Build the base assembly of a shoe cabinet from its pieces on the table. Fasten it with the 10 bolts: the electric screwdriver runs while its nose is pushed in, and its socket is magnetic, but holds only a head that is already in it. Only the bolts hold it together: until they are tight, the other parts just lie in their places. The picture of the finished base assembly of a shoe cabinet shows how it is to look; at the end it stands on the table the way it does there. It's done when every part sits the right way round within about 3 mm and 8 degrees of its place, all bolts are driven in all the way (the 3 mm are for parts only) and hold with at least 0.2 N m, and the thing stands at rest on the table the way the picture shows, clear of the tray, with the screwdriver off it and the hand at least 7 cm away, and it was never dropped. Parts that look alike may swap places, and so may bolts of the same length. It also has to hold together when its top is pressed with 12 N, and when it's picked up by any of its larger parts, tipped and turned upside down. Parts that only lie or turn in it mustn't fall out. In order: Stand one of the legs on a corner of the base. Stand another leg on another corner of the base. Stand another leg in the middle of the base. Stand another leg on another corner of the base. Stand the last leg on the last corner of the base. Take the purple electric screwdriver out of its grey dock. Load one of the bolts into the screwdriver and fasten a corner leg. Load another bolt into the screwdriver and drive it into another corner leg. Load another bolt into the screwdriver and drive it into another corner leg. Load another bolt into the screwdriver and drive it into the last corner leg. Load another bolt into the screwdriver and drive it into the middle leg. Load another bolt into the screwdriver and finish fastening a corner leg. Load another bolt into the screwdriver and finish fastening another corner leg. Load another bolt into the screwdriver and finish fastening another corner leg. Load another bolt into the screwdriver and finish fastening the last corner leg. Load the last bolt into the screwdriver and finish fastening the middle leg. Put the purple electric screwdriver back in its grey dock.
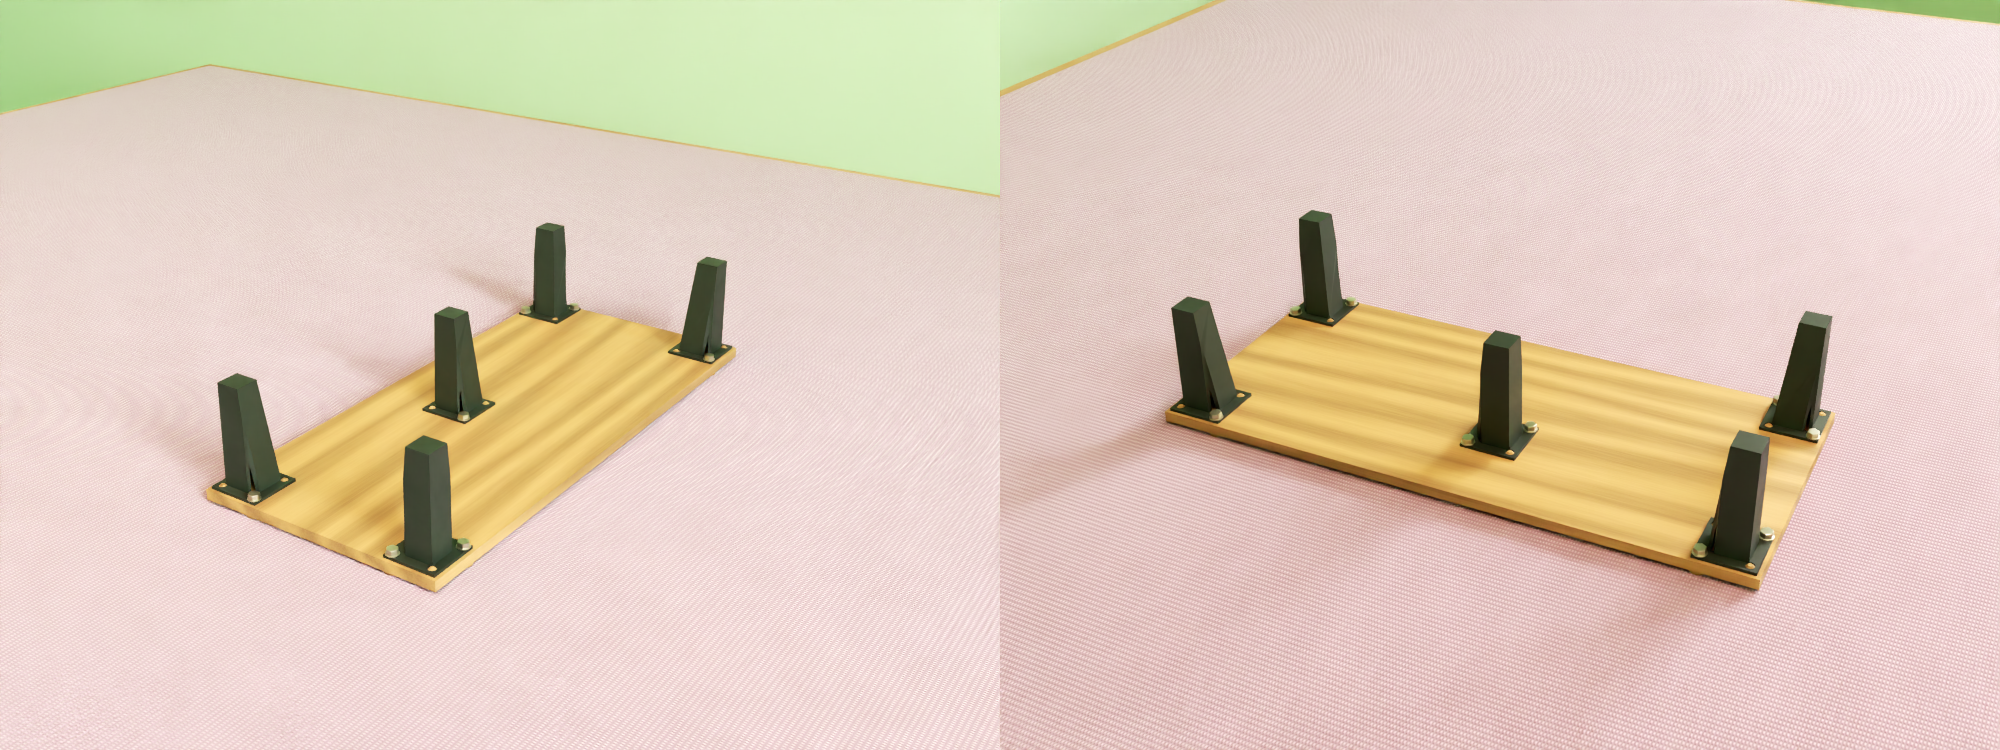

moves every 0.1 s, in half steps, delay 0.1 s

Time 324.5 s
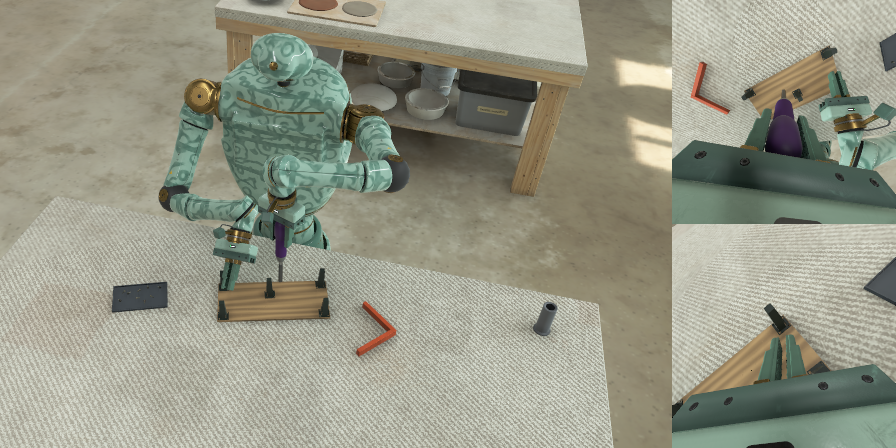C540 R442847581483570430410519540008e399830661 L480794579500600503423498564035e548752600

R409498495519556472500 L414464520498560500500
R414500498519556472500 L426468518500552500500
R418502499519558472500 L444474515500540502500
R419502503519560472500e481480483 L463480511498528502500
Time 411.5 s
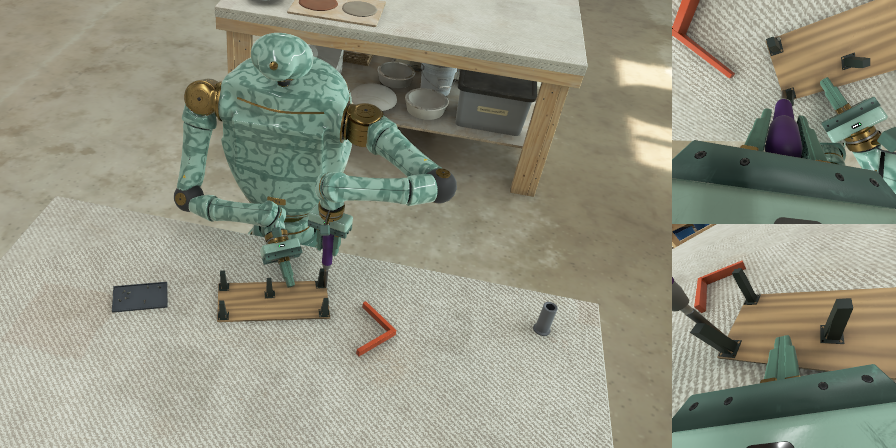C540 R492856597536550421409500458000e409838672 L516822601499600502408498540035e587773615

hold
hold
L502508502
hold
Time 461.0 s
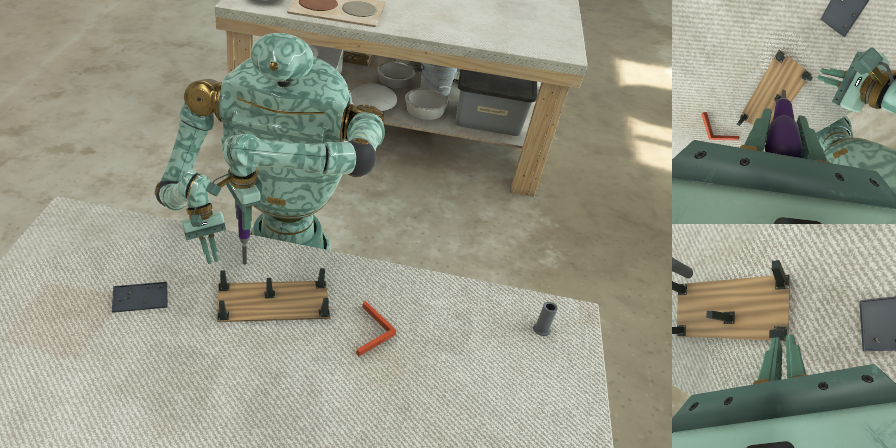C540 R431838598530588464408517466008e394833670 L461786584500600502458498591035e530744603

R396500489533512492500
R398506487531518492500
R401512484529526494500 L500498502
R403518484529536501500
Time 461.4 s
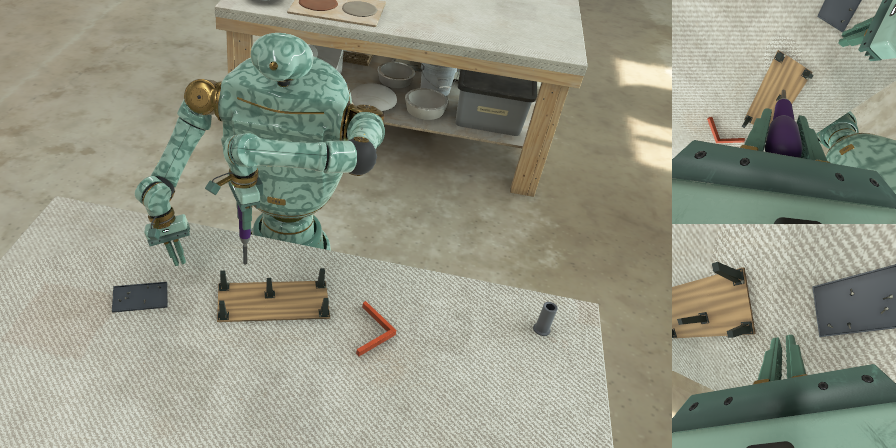C540 R409839595532593481406529484008e386827665 L461786584500600503460498592035e530743603

R405522483525544505500
R411528482523552512500
R417532483522558520500
R432530484521554525500
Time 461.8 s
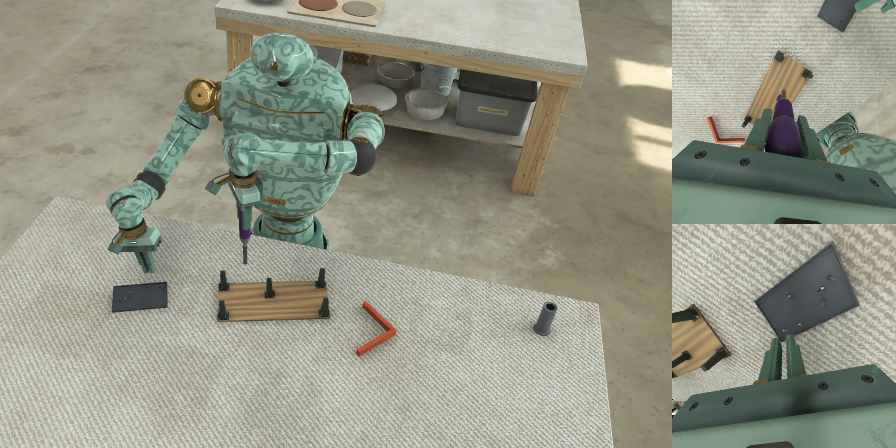C540 R389846591520598490405522524008e382821662 L461786584500600503460498592035e530743603

R444526486517548525500
R459520489510538522500
R475514495505524517500
R487506496502514510500
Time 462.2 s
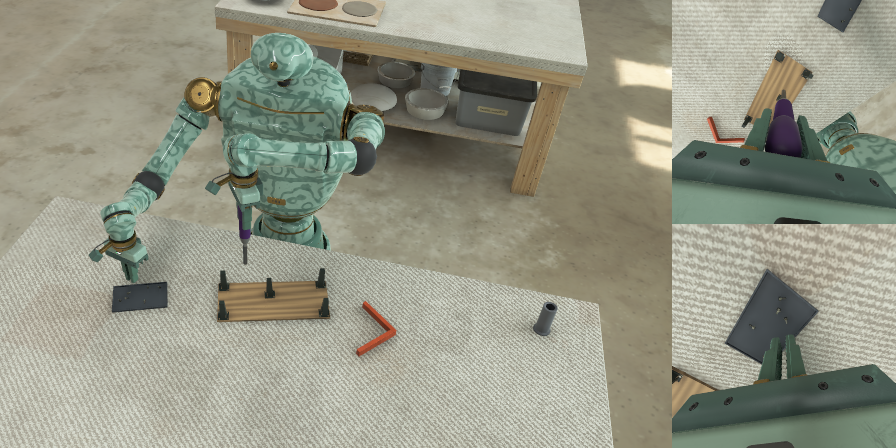C540 R380850589504600496414506550008e383819658 L461786584500600503460498592035e530743603

R496500499501506504500
hold
R500500502
hold
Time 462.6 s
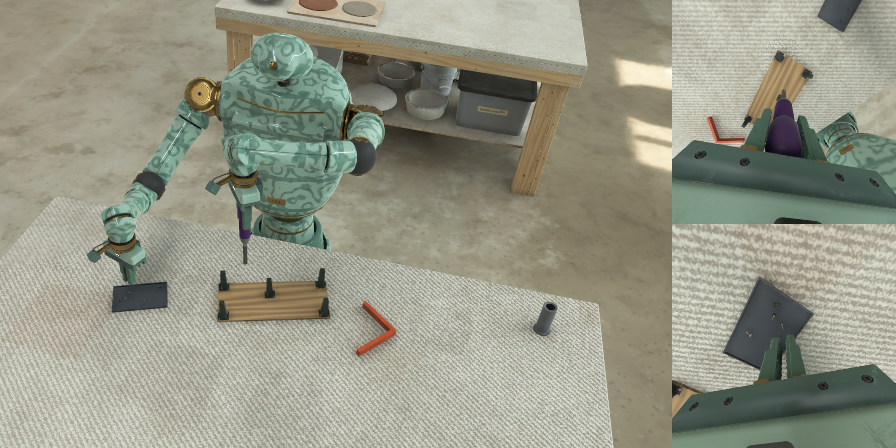C540 R379850589501600497416503554008e383819657 L461786584500600503460498592035e530743603

hold
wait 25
R500502500
R500508500
R500518500
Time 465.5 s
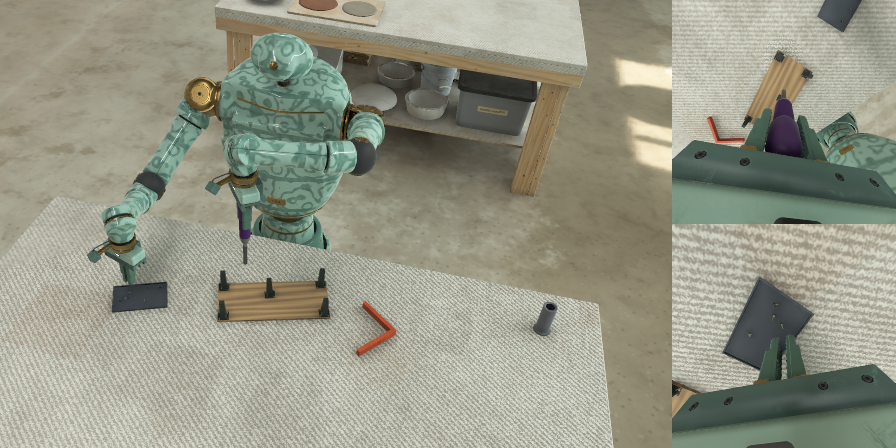C540 R379851589501600497416503554008e384820658 L461786584500600503460498592035e530743603

R502526500
R500530500
R500532498
R500526500
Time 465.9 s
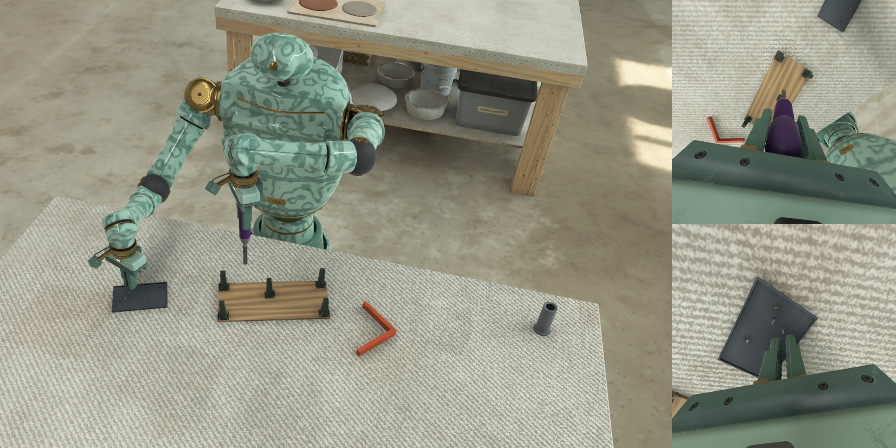C540 R379857589501600497416503554008e388823658 L461786584500600503460498592035e530743603

R500516502
R500508502
R500504502
R500502502
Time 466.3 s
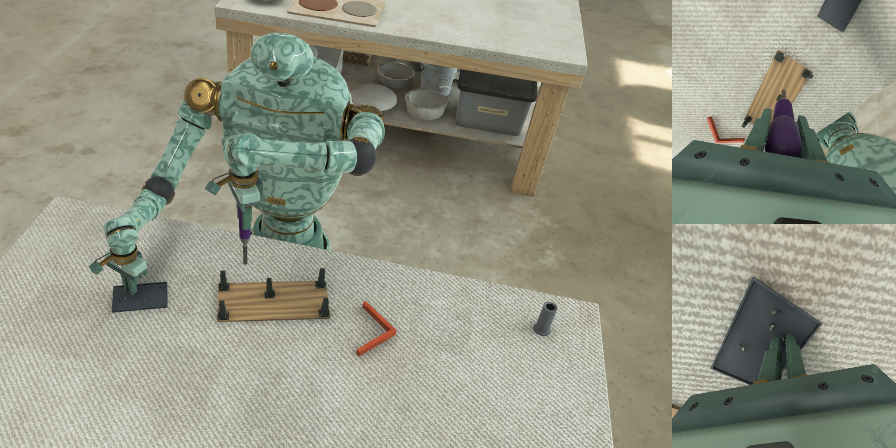C540 R379861589501600497416503554008e390824658 L461786584500600503460498592035e530743603

hold
hold
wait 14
R500498500500500500492
hold
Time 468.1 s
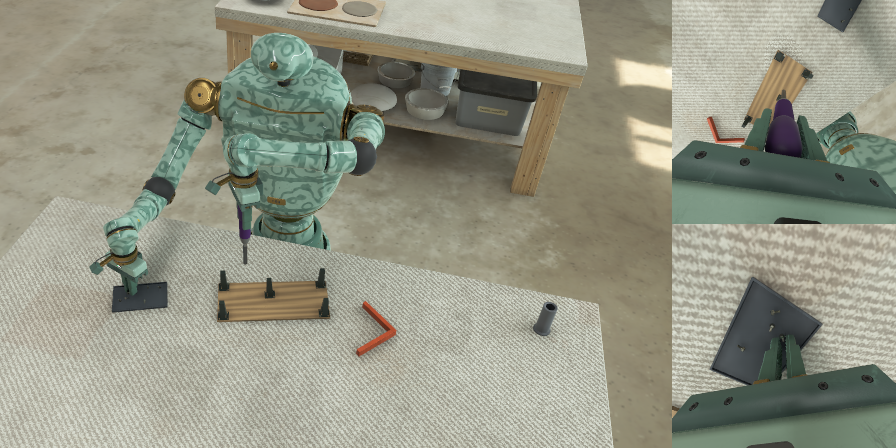C540 R379861589501600496416503554008e390824658 L461786584500600503460498592035e530743603

hold
R500500502
hold
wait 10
R500494502
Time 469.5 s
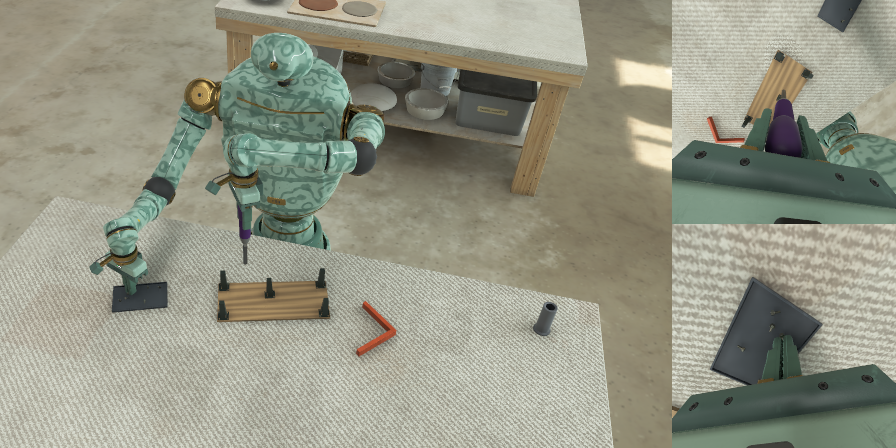C540 R379861589501600496416503554002e390824658 L461786584500600503460498592035e530743603

R500488502
R502476502498500502500
R506466501497500507500
R515460503495500517500
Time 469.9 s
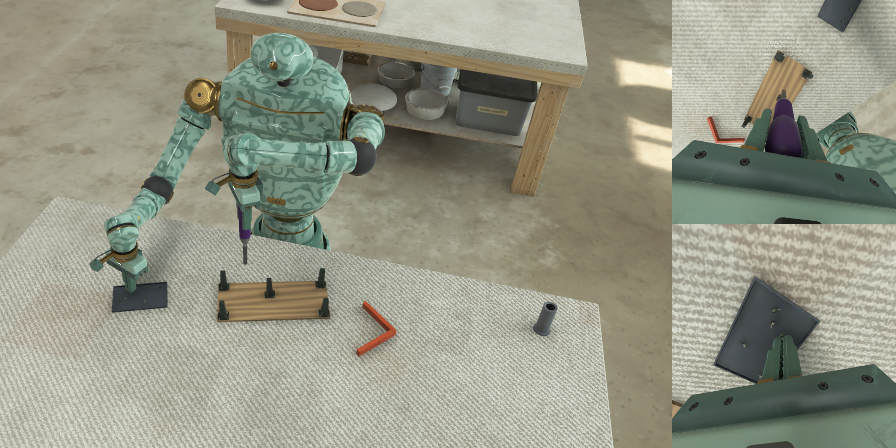C540 R379858589500600496416502554002e389823658 L461786584500600503460498592035e530743603

R525460505491500530500
R536468506483498542500
R546476506477498551500
R552480507471496552500e506520519
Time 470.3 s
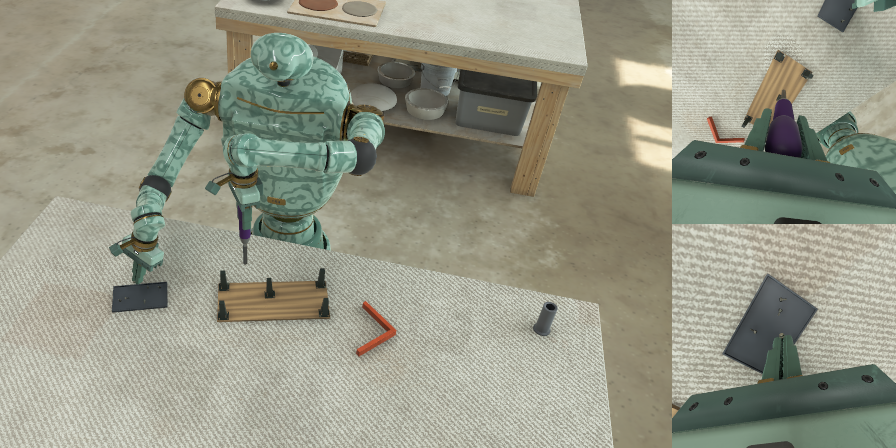C540 R387849590470594484418483554002e387825661 L461786584500600503460498592035e530743603

R554478506465492551500
R556478506462486548500
R562476505459480542500
R566476504456474537500e520530541
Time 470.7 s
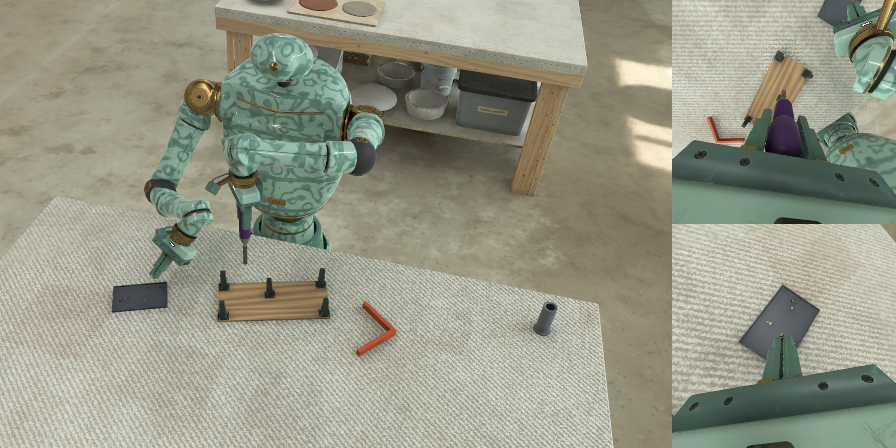C540 R399844591444570456421469553002e391831667 L461786584500600503460498592035e530744603

R569474501453470531500
R573474501453464523500
R576476504454458517500e477506539
R576478506457454508500
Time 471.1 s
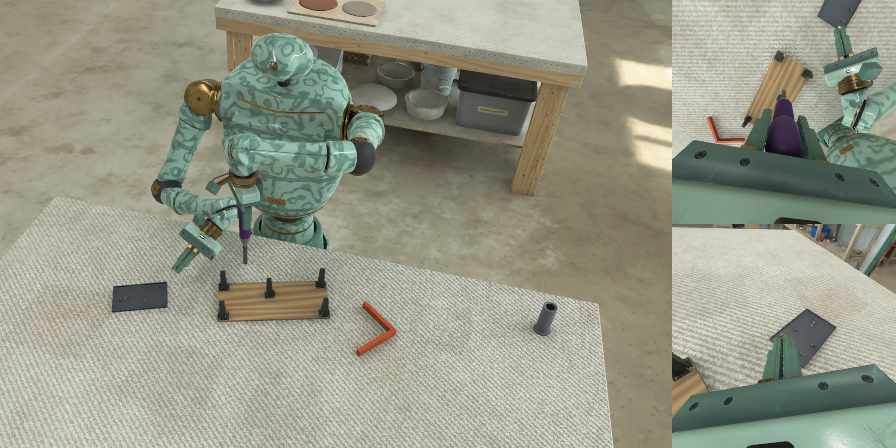C540 R415838591449539423414471542002e390834676 L461786584500600503460498592035e530744603

R578478506462450501500
R580478505467446496500
R580478505472442491500
R583480507475440486500e443464502
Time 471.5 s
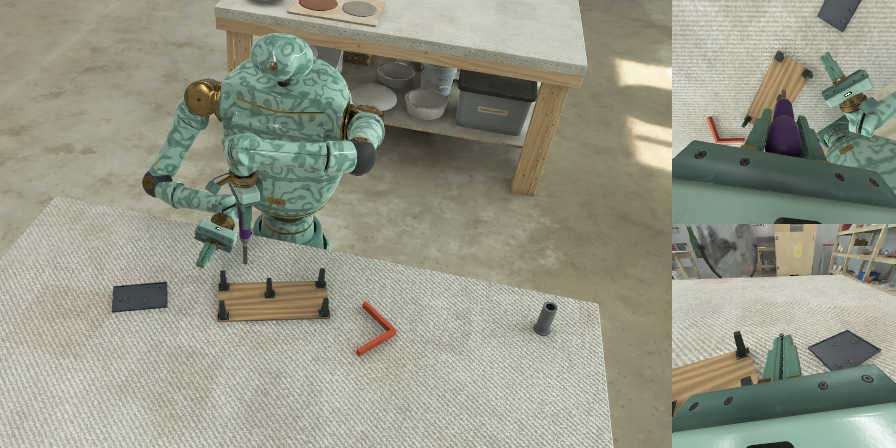C540 R430834592478519404404480518002e384833680 L461786584500600503460498592035e530744603

R583482511481440483500
R581484509486440482500
R574484506492444481500
R560486497497456484500
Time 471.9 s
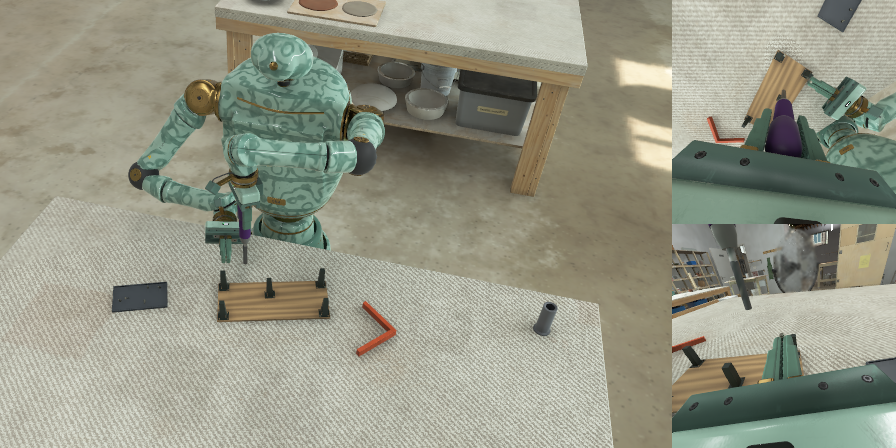C540 R448830594522506403403492478002e374826680 L461786584500600503460498592035e530744603

R550488483498470488500
R535490469499482494500
R521490461500492498500
R512490465
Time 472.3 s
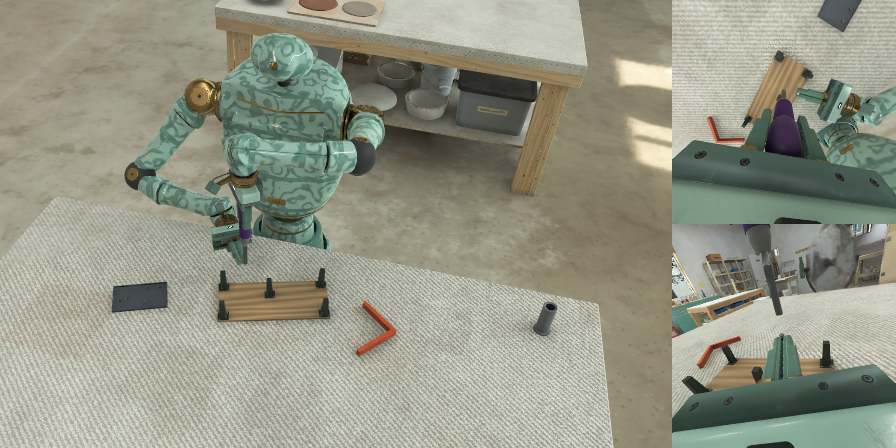C540 R458828590541502409409499459002e373822675 L461786584500600503460498592035e530744603

R506494477
R502496489
hold
hold
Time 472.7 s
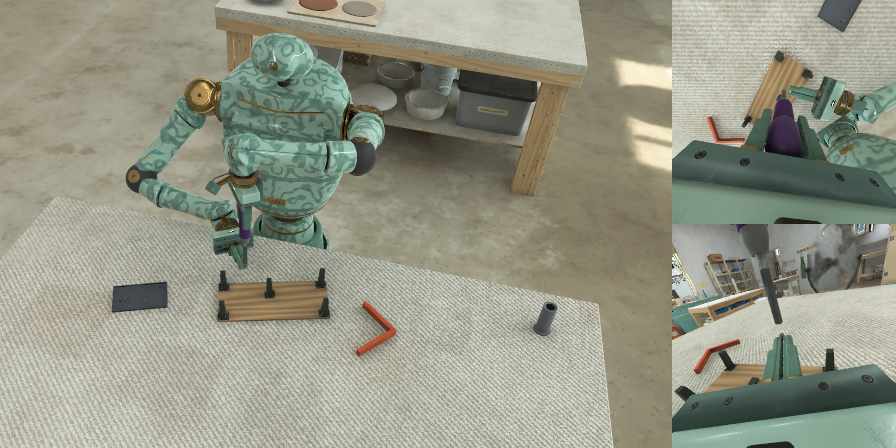C540 R459827586541502409409499459002e375822671 L461786584500600503460498592035e530744603

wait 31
L497498507
L494502511
L494502513
L496502511
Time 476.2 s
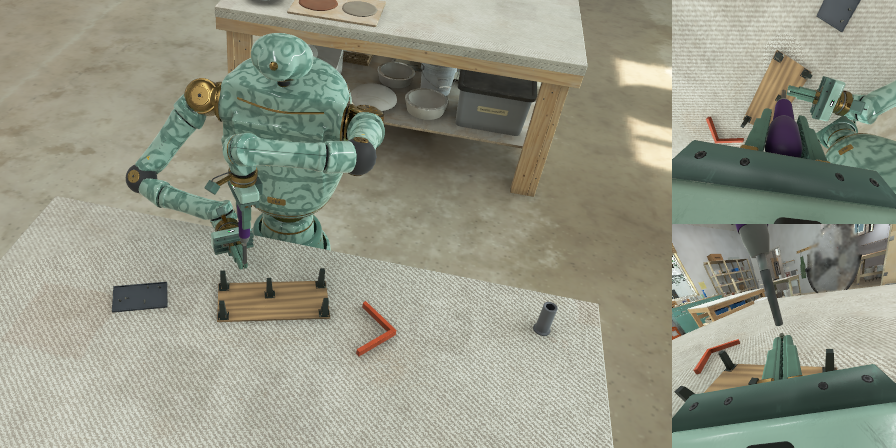C540 R459827586541502409409499459002e375822671 L460786585500600503460498592035e530744603

L498502509
L497504507
L499502504
L500502502
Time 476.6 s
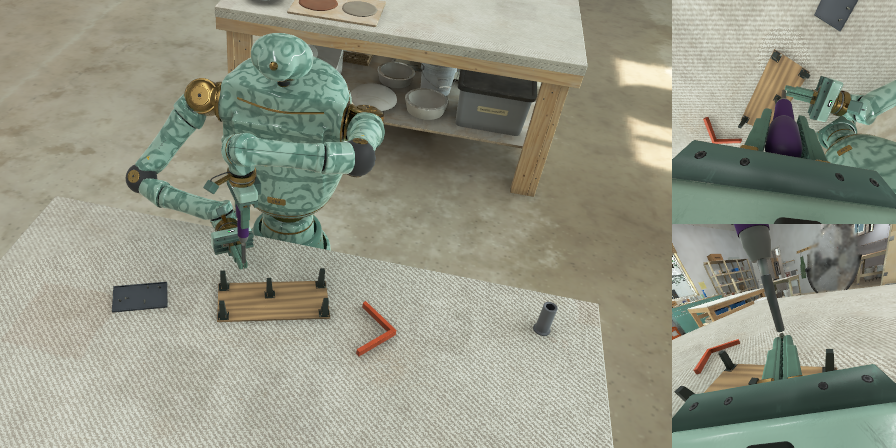C540 R459827586541502409409499459002e375822671 L460788586500600503460498592035e530745602

L501502504
hold
L499500506
L499500506
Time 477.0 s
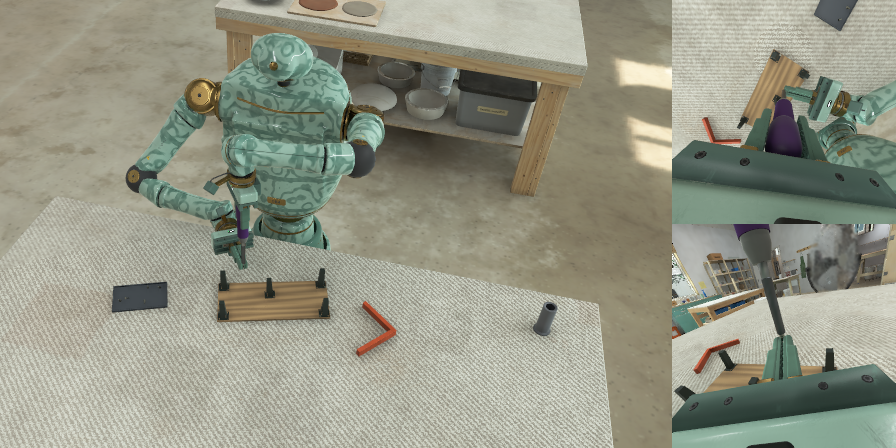C540 R459827586541502409409499459002e375822671 L459788587500600502460498592035e530745602

L499500506
L501500504
L499500504
L496500503
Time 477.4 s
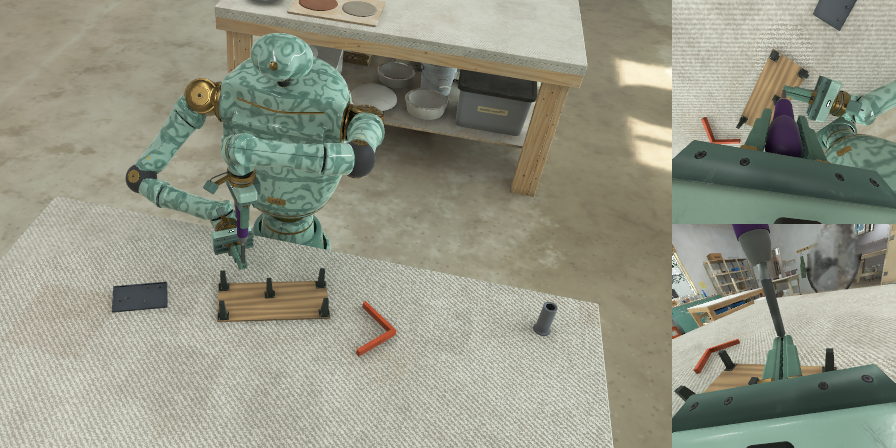C540 R459827586541502409409499459002e375822671 L459788588500600502460498592035e530745602

R500496500504500501500
R500496502509500502500 L502500500500496502500
R502496502513500506500 L504500501500466502500
R503498504516500507500 L504500501500430500500
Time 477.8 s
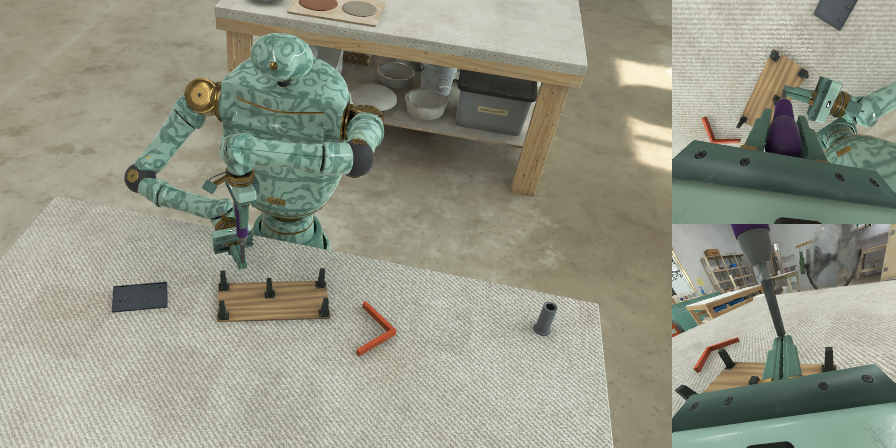C540 R459827586541506409409499459002e374821670 L459788588501600502459498591035e529745602

R501498504516500507500 L500500502500408500500
R496498503516500507500 L498498502500398502500
L500498502500398502500e495522495
R500500502 L500500502502400500500
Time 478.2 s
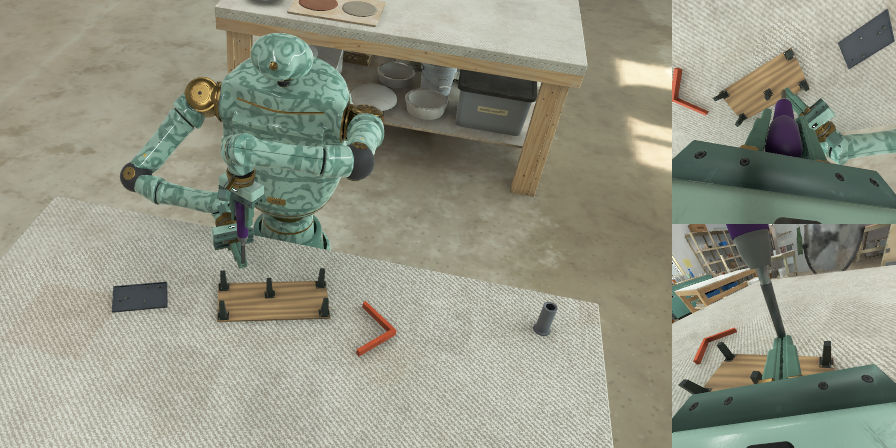C540 R459827586540520410409499459001e372815664 L459788588499600502413498550035e529747602

L500500502502398500500
R500498502500500500500 L500498500500400500500
L500498500500434500500
hold
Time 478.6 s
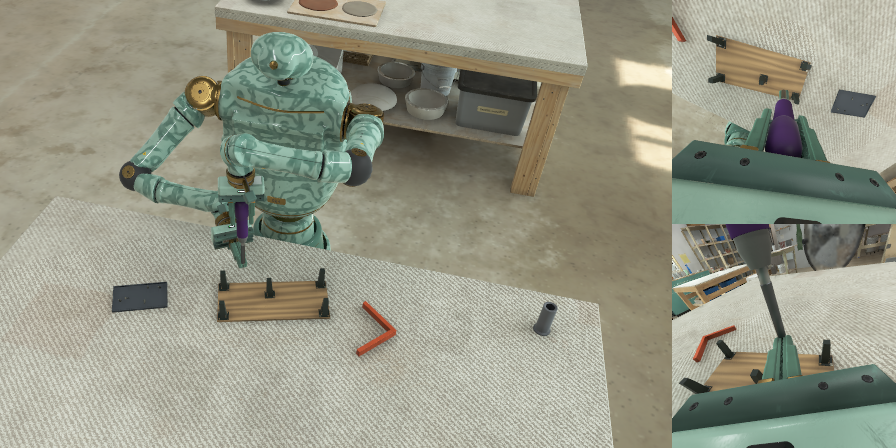C540 R459827586540521411409499459001e372815664 L459789587498600501403498477035e528751601

hold
hold
L500498502
hold
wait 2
